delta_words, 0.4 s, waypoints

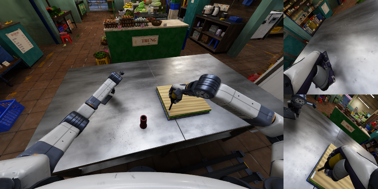R 188 431 356, -5 100 2, -26 -3 97, 27, tips 16 24 124, 24 65 125, 6 66 125, -10 43 56, -22 42 51. L -257 571 532, 0 100 0, 91 0 -42, 3, tips 18 -34 106, 18 -60 108, 7 -43 74, -10 -40 66, -21 -39 60. Base. Head 0 48. Camera 597, 0 74 67, 100 0 0

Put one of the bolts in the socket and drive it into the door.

R down 6 tipaway 0 close 15t503530490i497488496m500487494r500500500l501499501 L right 0 tipaway 0 open 1t500499500i500500500m500500500l500500500 B500500500
